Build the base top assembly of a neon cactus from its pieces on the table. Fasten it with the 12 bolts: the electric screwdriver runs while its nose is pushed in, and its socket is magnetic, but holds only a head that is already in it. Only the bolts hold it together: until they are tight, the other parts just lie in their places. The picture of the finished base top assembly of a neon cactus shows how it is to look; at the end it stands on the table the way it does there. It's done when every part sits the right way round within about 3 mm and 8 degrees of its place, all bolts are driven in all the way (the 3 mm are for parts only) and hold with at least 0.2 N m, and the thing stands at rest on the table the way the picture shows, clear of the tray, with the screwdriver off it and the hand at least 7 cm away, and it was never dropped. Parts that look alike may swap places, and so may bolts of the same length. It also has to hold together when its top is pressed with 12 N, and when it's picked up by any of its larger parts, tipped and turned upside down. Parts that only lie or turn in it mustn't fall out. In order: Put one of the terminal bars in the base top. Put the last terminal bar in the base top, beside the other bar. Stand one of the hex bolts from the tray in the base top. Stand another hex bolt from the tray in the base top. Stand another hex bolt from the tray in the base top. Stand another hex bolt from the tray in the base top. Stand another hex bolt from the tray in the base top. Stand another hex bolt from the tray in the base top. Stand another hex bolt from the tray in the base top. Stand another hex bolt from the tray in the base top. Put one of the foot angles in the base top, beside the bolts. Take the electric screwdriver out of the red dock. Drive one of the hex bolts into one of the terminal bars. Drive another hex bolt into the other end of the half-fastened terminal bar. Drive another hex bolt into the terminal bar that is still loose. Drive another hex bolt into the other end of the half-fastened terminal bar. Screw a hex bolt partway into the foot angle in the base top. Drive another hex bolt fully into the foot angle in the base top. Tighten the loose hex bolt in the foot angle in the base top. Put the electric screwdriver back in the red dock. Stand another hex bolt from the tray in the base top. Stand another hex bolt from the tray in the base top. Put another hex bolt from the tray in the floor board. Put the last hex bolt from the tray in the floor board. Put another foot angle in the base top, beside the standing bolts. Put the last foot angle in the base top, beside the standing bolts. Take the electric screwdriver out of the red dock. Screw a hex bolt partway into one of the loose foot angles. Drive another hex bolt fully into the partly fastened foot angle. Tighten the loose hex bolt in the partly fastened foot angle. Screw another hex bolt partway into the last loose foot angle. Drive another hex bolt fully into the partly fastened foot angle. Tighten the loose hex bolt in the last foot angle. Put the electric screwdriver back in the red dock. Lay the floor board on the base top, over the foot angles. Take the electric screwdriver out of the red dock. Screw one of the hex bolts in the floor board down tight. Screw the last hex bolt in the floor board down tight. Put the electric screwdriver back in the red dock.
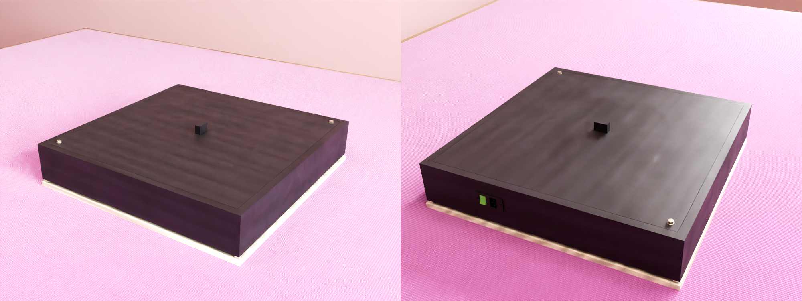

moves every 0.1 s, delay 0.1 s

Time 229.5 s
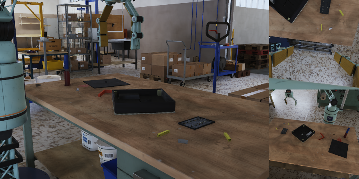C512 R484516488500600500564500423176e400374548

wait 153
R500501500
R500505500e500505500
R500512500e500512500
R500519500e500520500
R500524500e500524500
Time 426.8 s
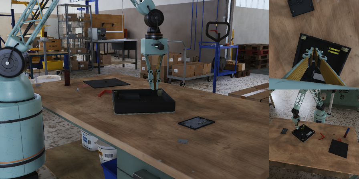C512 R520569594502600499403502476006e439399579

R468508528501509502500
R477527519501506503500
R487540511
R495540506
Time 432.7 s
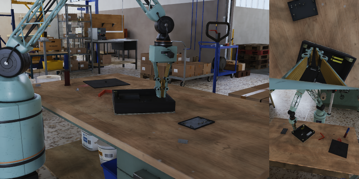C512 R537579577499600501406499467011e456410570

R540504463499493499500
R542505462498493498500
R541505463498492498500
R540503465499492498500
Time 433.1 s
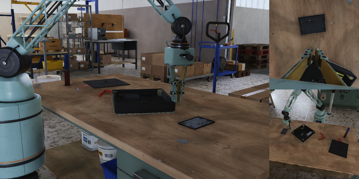C512 R555580561499600500410499456011e467419562

R540503464499493498500
R540503463499493498500
R540504464499492498500
R540507465499492498500
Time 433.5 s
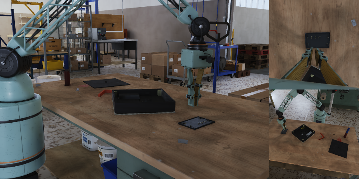C512 R572581546498600501416499446011e477429553

R534514470499493498500
R526522475499495498500
R516524485
R507520494498499497500
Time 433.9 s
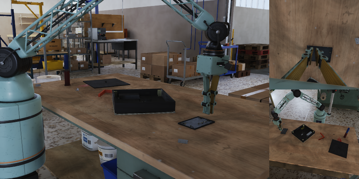C512 R583589535498600501420499440011e486442547

R501512499
R500505501
hold
hold
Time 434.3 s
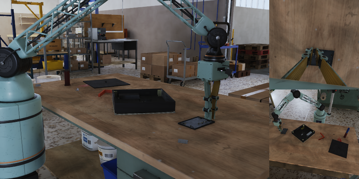C512 R584592535500600500420500440011e486442547

R500500500500500500500
R500500500
hold
hold
hold
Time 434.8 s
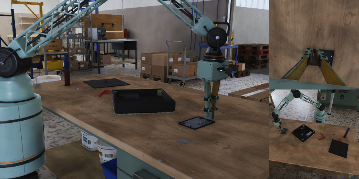C512 R584592535500600500420500440011e486442547

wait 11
R498502503
R492506509
R490510513
R492511511
R496510506
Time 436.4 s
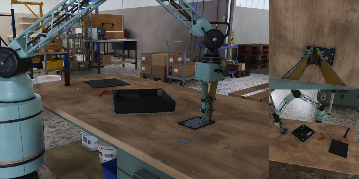C512 R581595539500600500420500440011e486441549

R497509503
R499506501
hold
hold
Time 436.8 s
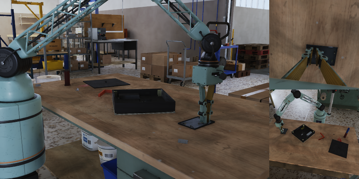C512 R580598540500600500420500440011e486442550

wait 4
R500501500500500500494
R500501500500500500494
R501501500500500500494
hold
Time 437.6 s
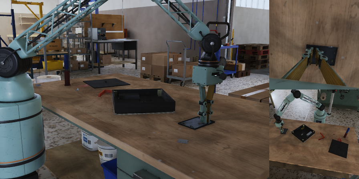C512 R580598540500600500420500440006e486442550

R500501500
hold
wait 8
R500497500
R501490500
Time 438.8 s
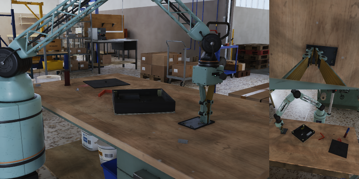C512 R580598540500600500420500440006e486442550

R501478500
R501465500
R495459505500501500500
R485461514500503501500
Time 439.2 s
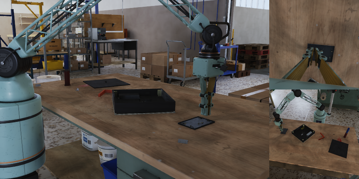C512 R580584541501600500420501440006e481435550

R475472525500505501500
R470486534500506501500
R466498538500507501500
R464504539500507501500
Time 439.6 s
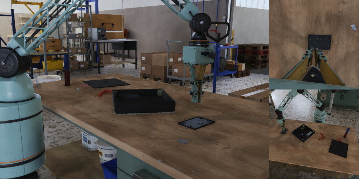C512 R567577554501600499415501448006e471423558

R463505538500507501500
R464505539501507502500
R464504540501507502500
R465503539501507502500
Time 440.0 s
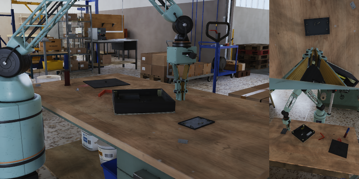C512 R551579571502600499410501457006e463415568

R465503538501507502500
R464503539501507502500
R464504540501507501500
R465504539501508501500
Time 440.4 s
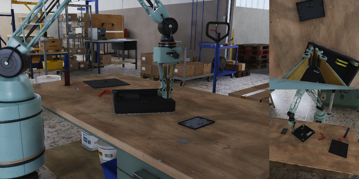C512 R536581588502600498406501467006e455410578

R466504538501508502500
R465503539502507502500
R464503539502507501500
R464505539501507501500
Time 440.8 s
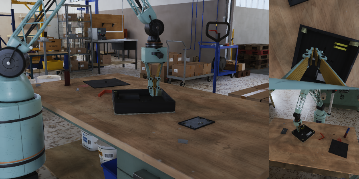C512 R521582605502600498402501478006e448406587

R468508537501506502500
R471509533502506502500
R478511525502505502500
R486513515
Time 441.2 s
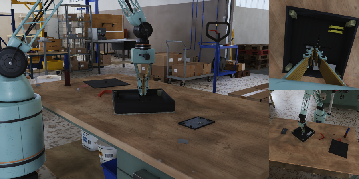C512 R508586619501600498401501487006e444405596

R495512506
R498506501
hold
hold
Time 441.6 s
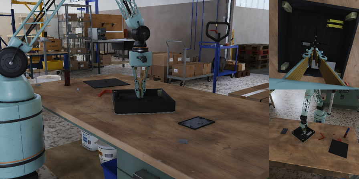C512 R507589620500600499401500487006e446406598

hold
hold
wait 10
R500501500
R500506500
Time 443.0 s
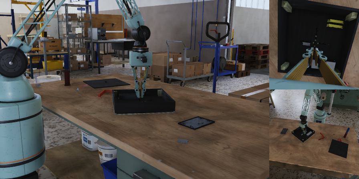C512 R507589620500600500401500487006e446406597

R500511500
R500512500
R500508500
R500504500500500499500
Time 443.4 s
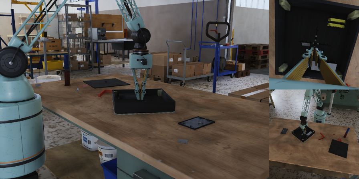C512 R507593620499600499401499487006e449409598

hold
hold
hold
hold
hold
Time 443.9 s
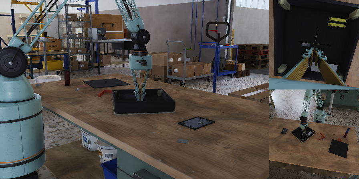C512 R507594620500600499401500487006e449409599

R501500500500500500506
hold
R500500500
hold
hold
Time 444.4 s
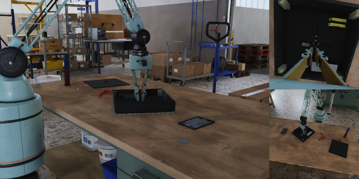C512 R507594620500600499401500487012e449409599

hold
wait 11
R500496500
R500488500
R501476498
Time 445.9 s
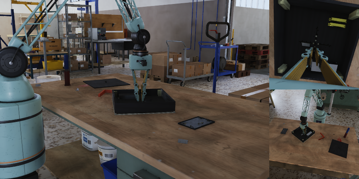C512 R507593620500600499401500487012e447407598

R502466495499501500500
R509466486498502500500
R520477472497503500500
R529490461496504501500
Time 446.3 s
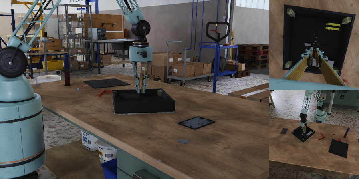C512 R510579616501600498401501489012e441401592

R530498458495505501500
R530502457494505500500
R530503456493505499500
R532504455493505499500
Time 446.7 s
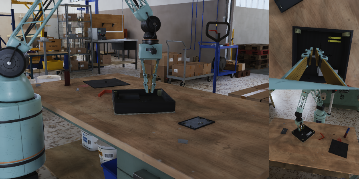C512 R522578598499600492400499496012e448405585

R533504456493505499500
R533504456493505499500
R532503456493505499500
R531502456493504499500
